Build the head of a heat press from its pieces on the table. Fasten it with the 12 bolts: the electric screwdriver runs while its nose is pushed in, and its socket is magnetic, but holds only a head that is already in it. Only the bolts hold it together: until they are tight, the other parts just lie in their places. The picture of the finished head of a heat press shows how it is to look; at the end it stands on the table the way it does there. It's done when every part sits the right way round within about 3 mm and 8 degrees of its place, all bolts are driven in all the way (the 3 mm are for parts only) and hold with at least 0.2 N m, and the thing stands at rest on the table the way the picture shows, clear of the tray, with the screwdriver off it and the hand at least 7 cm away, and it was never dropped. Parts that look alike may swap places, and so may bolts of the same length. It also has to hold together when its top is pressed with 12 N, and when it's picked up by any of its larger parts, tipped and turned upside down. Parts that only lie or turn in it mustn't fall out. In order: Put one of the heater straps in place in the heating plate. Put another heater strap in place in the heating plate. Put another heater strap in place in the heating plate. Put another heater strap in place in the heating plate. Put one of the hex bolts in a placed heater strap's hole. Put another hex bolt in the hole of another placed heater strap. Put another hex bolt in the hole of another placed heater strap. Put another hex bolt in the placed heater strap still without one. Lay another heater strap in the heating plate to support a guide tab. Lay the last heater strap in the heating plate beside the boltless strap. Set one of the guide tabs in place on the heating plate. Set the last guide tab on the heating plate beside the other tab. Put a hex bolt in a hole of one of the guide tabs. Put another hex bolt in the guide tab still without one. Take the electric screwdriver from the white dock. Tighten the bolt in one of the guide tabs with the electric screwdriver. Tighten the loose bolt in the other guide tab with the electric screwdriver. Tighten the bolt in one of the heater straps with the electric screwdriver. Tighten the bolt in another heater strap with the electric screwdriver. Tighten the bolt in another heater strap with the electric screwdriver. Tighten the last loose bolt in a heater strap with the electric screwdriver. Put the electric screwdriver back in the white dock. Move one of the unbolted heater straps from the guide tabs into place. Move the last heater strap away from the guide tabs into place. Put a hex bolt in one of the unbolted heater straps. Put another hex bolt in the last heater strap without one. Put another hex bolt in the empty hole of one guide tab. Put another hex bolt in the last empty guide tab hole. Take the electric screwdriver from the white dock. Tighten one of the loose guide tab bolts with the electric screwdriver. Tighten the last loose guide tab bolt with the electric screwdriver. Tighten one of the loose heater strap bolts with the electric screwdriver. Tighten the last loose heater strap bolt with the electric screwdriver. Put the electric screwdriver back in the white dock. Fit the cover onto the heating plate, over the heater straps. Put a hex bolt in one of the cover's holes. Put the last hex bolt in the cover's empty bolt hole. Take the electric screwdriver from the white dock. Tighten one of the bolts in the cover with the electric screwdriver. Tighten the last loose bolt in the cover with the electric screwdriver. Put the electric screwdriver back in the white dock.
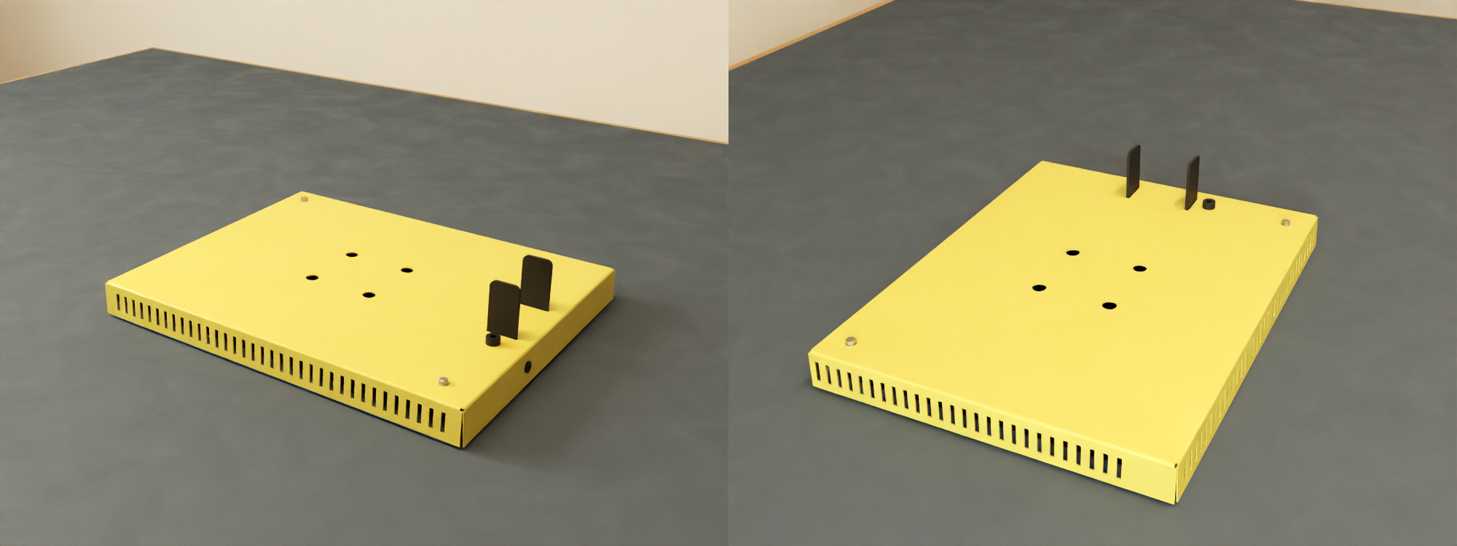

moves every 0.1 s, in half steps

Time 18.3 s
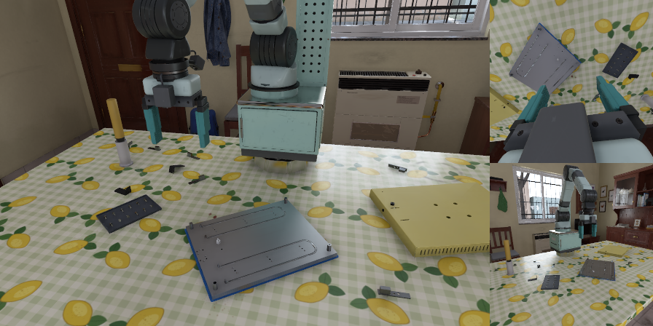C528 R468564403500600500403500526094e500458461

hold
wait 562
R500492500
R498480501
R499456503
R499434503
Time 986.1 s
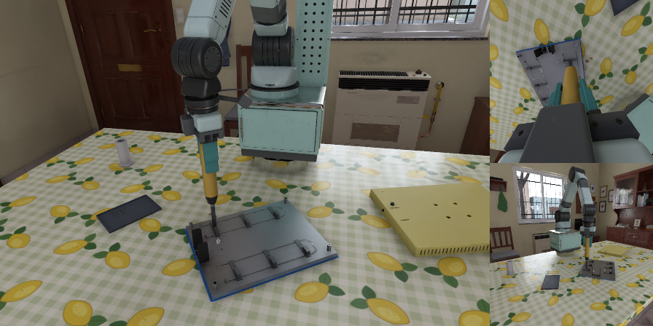C528 R480582410501600501463499593031e507461454

hold
R501516502
hold
R501518502
hold
hold
hold
hold
R501520502
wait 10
R500512500
R500504500
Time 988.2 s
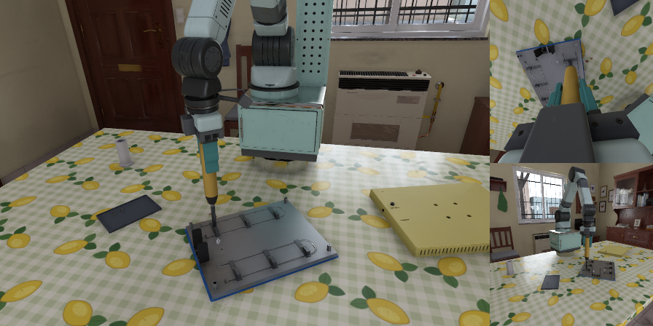C528 R480583411501600501463499593031e507461454

R500496500
R500492500
R500498500
R500502500
R500504500
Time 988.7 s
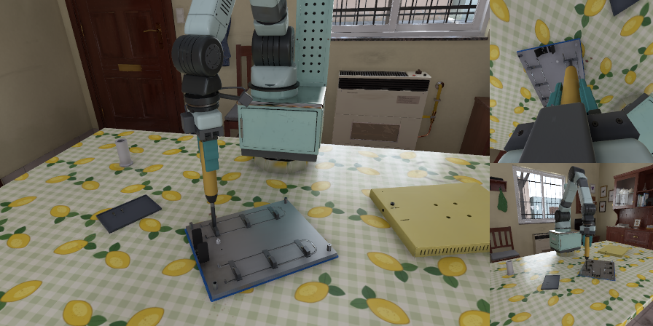C528 R480582411501600501463500593031e508460455

R502504499
hold
hold
R500502500
R498502501
hold
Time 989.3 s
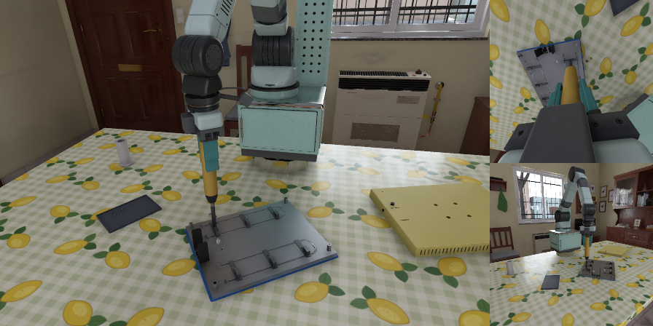C528 R480582411500600501463500593031e508461455

hold
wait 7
R500504500
R500506500
R500510500
R500510500
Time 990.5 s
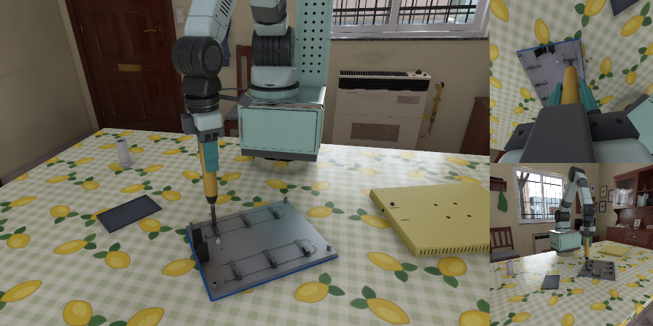C528 R480582411501600501463500593031e507461455

R500510500
R500510500
hold
R500508500
hold
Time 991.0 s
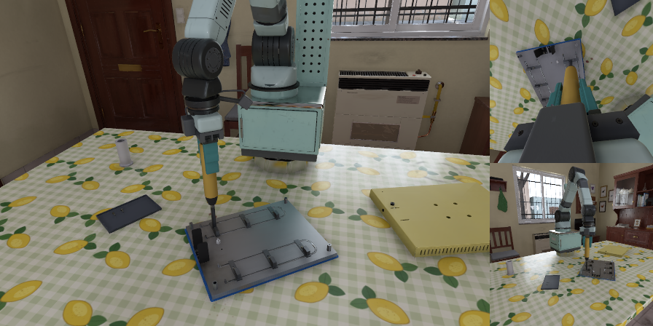C528 R480583411500600500463500593031e507461454

hold
R501508502
hold
R500508500
hold
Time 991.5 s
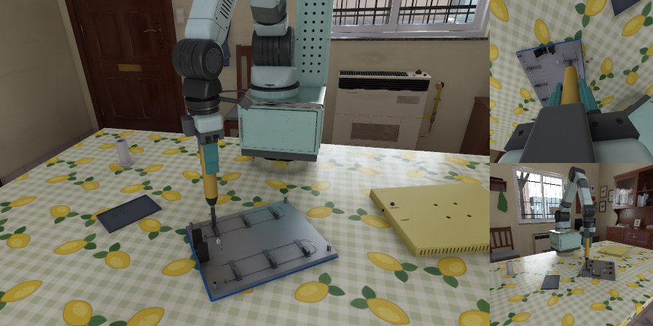C528 R480583411500600500463500593031e507461454

R500508500
hold
R501510502
hold
hold
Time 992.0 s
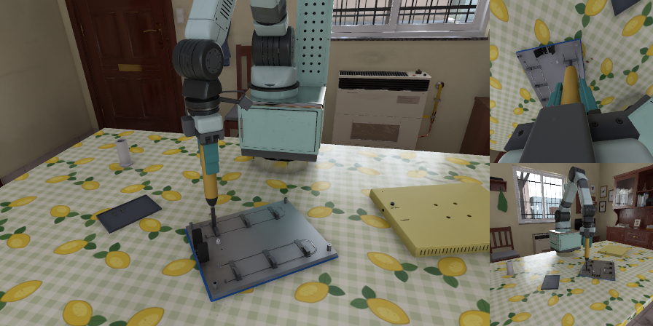C528 R480583411500600500463500593031e507461454

R500510500
hold
hold
hold
hold
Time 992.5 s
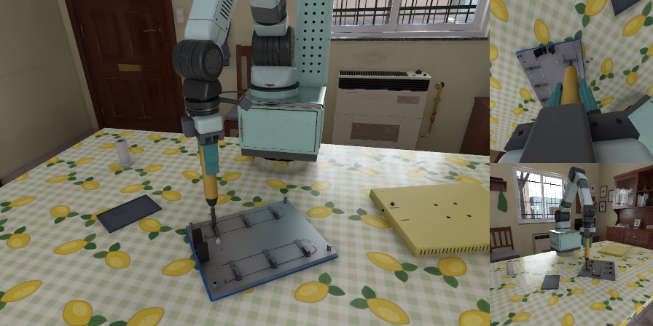C528 R480584411500600501463500593031e507462454

hold
hold
R501510502
hold
hold
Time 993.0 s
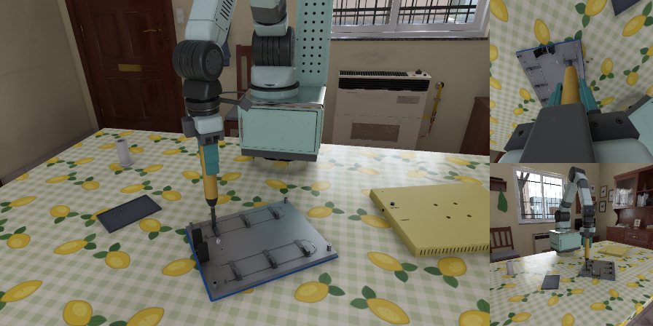C528 R480584411500600500463500593031e507462454

hold
hold
hold
hold
hold
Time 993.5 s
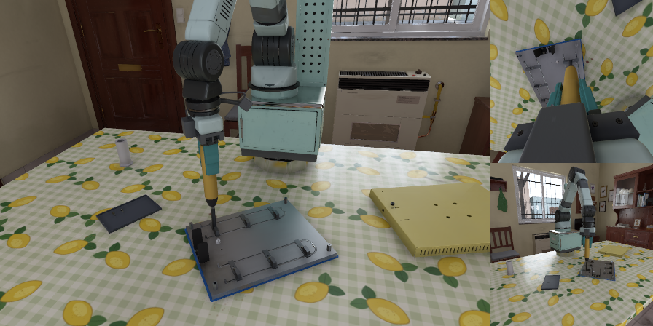C528 R480584411500600500462500593031e507462454

hold
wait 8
R501504502
R500500500
R498490501
R496480502
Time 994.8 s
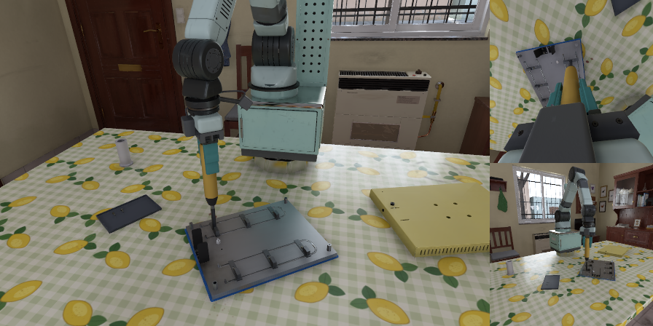C528 R480583411500600500463500593031e507461454

R488472503500504500500
R477464503500510500500
R460468509500520500500
R439474516500528500500
R422478526500536500500
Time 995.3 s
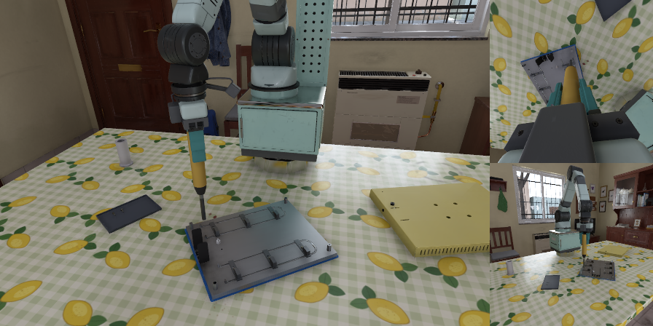C528 R472576413501600500475500597031e506459458

R410480533501542502500
R408482539499546503500
R410482540498544501500
R415482544500544500500
R416480548500544500500
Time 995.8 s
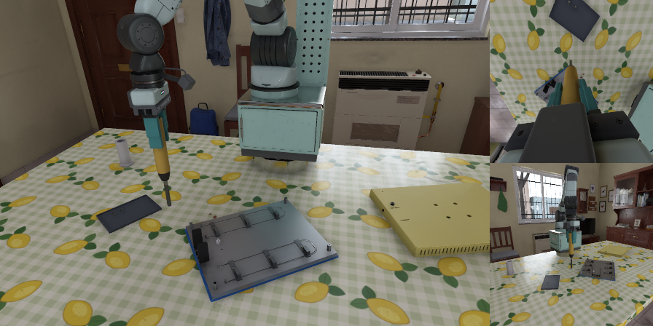C528 R449572422500600500513500599031e498459461

R421480553500544500500
R420476557501544502500
R421476563501544502500
R424478564500544500500
R425480568500544500500
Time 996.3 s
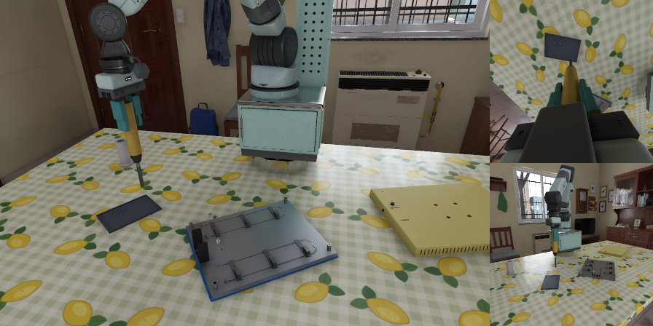C528 R429566437500600500550500586031e490460464

R423480573500546500500
R427480576501544502500
R432482583501544502500
R437480585500544500500
R440478588500544500500
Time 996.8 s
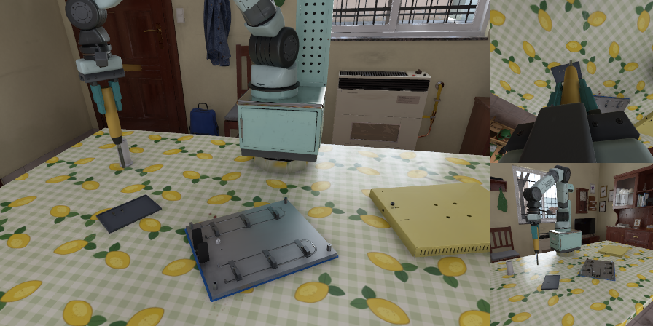C528 R411562457500600500580500560031e481463468

R444478595500544500500
R451480596500544500500
R454482599501544502500
R459484599501544502500
R460484603500544500500
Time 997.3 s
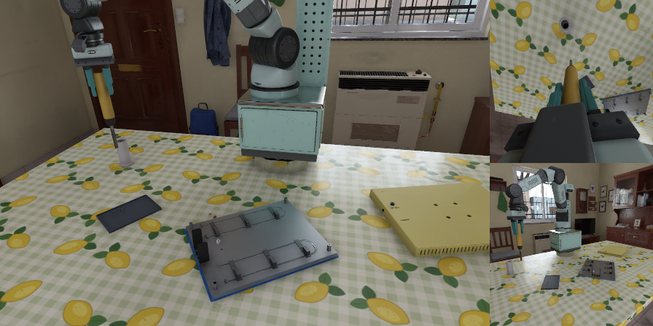C528 R398557482500600500597500525031e473465475

R465486603500544500500
R471490598500542500500
R479498586501536502500
R486512563502524499500
R490526542500514500500
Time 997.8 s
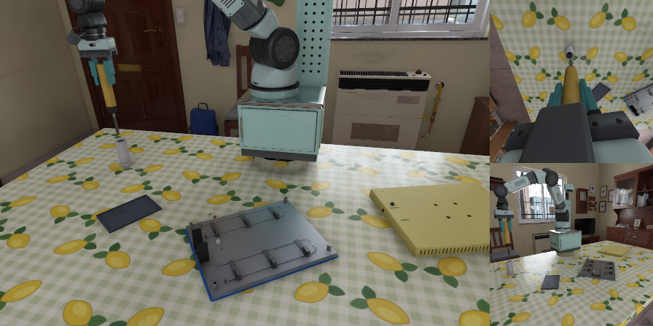C528 R392557505500600500600500492031e464468482

R495540518500508500500
R498548505
R497552499
R499556503
R501554502
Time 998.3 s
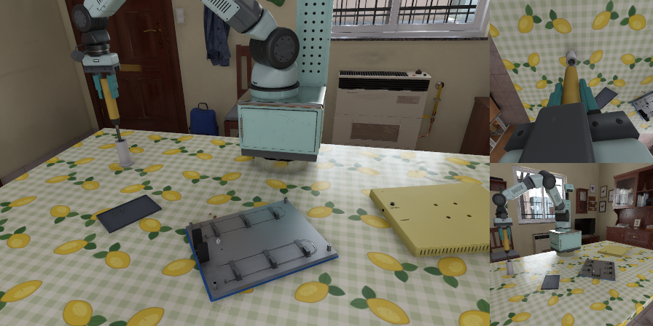C528 R391569508500600500599500488031e459474482

R502550499
R500546500
R501542502e483524492
R501532502
R502526499
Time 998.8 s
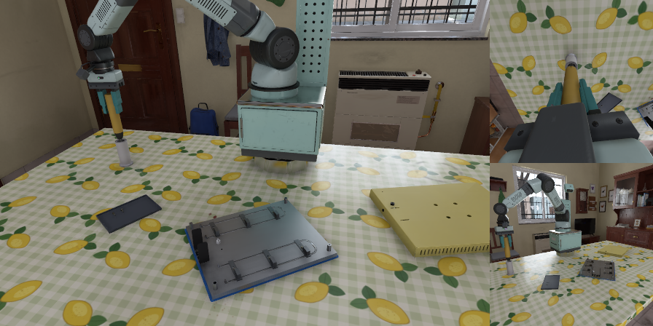C528 R391580508500600500599500488031e455479480

R500518500
R500512500
R500508500
R497506499
R498504501
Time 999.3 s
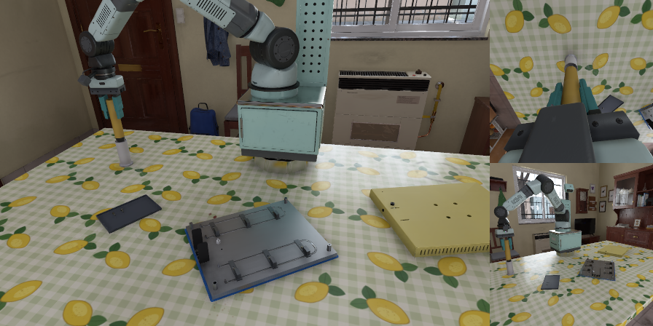C528 R391585507500600500599500488031e453481480

hold
hold
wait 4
R498500501501500502520
R498502501
hold
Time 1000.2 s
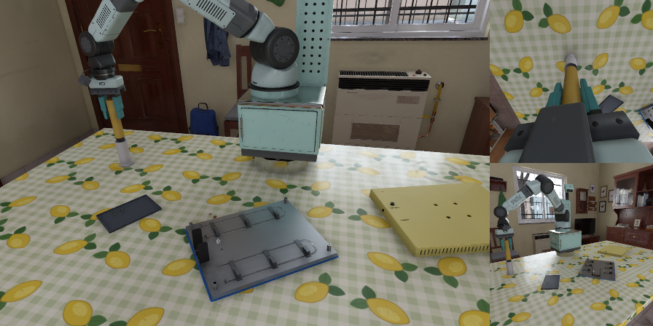C528 R391585508500600499599499488041e453481481

hold
hold
hold
hold
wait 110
R500494500
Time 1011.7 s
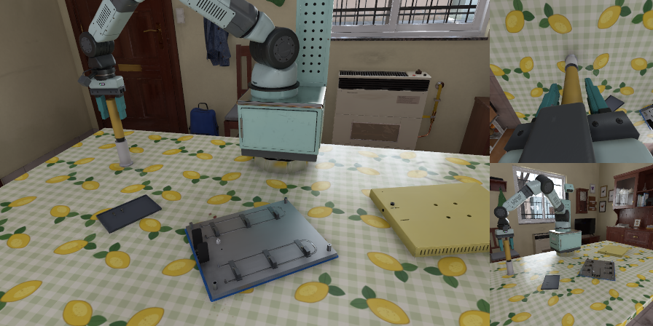C528 R391585508500600500599500488051e453481480

R500486500
R500474500
R500464500
R500456500
R500452500
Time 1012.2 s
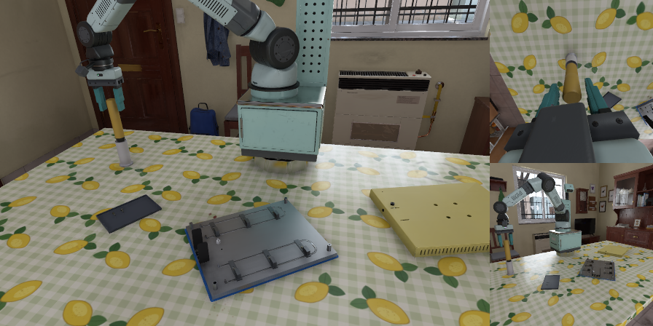C528 R391578508500600500599500488051e456478481

R500448500
R499448498500498500500
R502456484500494500500
R505468467500490500464
R509484441500482500500
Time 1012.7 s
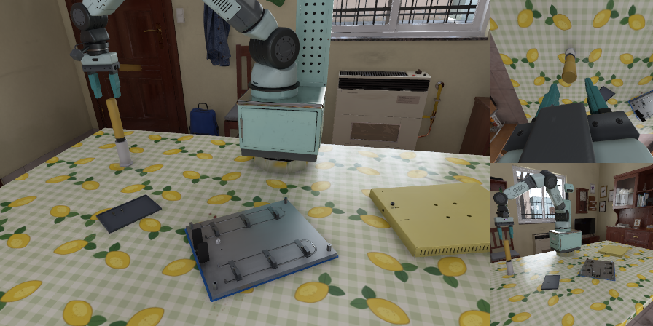C528 R391566503500600500600500493044e461472480

R515498419500474500500
R523510398500466500500
R529518387500462500500
R535524382499460498500
R540524388502462499500
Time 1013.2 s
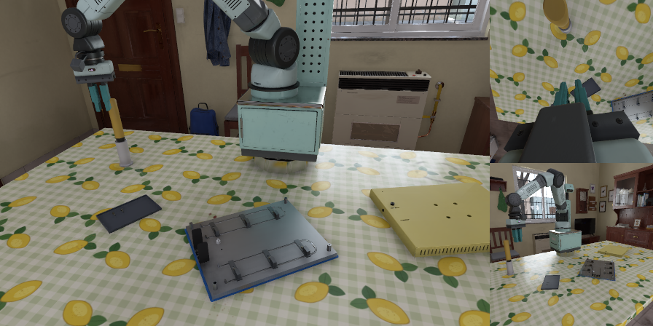C528 R398570477500600500597500524015e468471471

R545522390500462500500
R549520389500462500500
R553518393500462500500
R560520395500460500500
R563518400500462500500
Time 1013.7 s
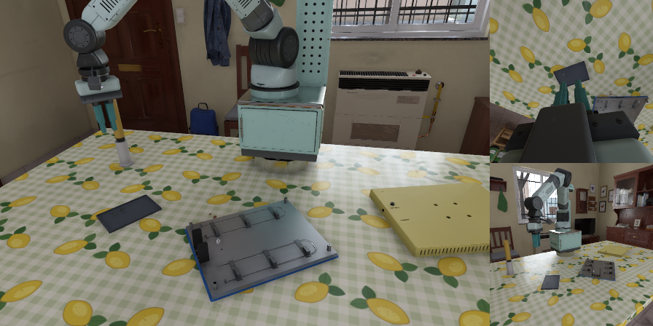C528 R412575449500600500583500556015e477470461

R568520402499462498500
R572520407499462498500
R578520409500460500500
R578518415500460500500
R581516421500462500500
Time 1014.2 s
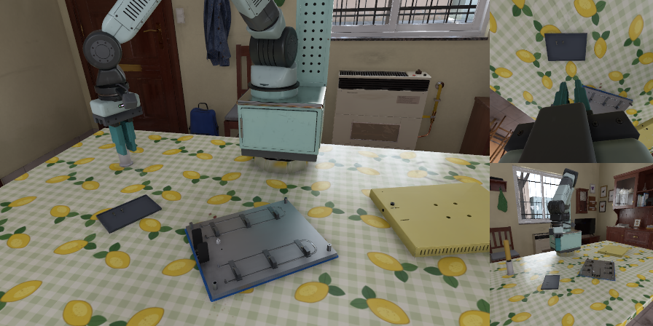C528 R429579428500600500562500579015e487470453

R586516427498462501500
R594518430500460500500
R592520435499462498500
R598524435499462498500
R599526441500462500500
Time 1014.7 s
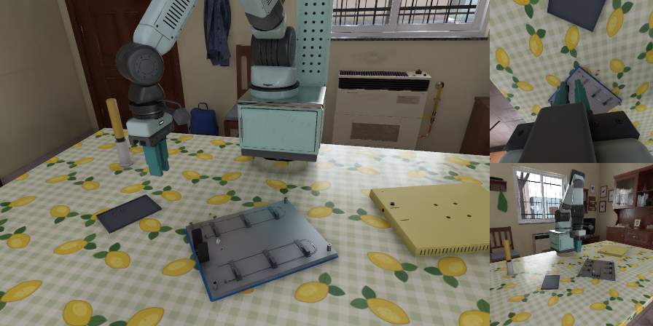C528 R455585409500600500529500596015e498469448

R599526447500462500500
R603524452500460500500
R605522460500460500500
R608520463500460500500
R606518468499462498500
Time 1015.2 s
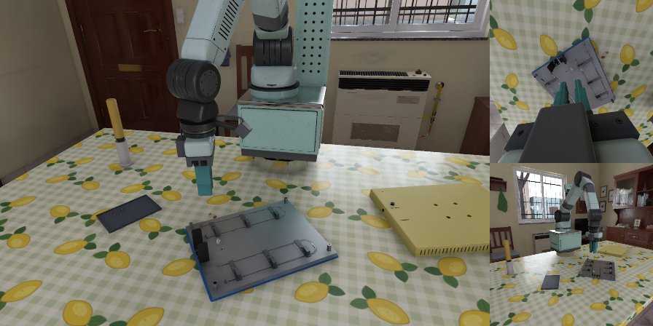C528 R481591397500600500494500600015e510471443

R607518475499462498500
R607518479500462500500
R607520485500460500500
R603520491500462500500
R604522498500462500500
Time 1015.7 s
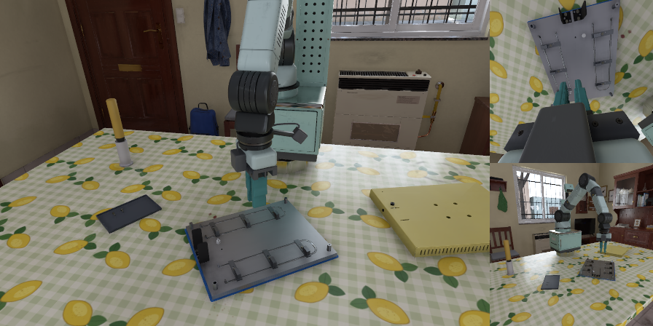C528 R508596394500600500461500592015e521472441

R608522502500460500500
R604520507500462500500
R603518509499462498500
R602520514499462498500
R600518519500462500500
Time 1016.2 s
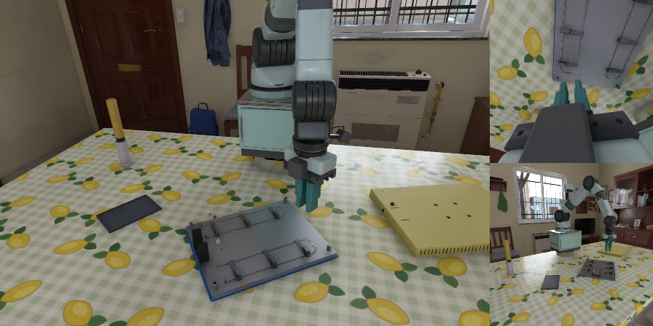C528 R534601396500600500432500574015e534473440

R605520524500462500500
R604520528500460500500
R598522533500460500500
R591522538500462500500
R592520545500462500500
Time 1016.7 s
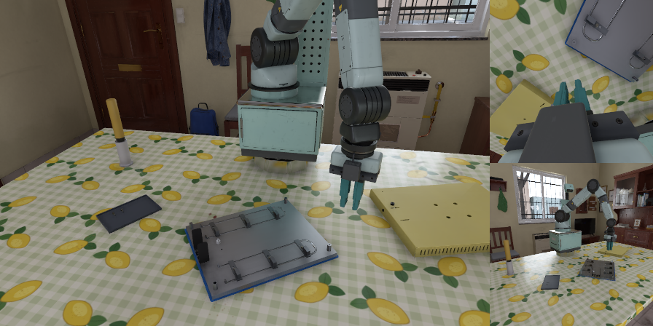C528 R560606404500600500411500546015e548476441

R594518548500462500500
R595518552500462500500
R589518557502462499500
R583518559502462499500
R576520563499462498500
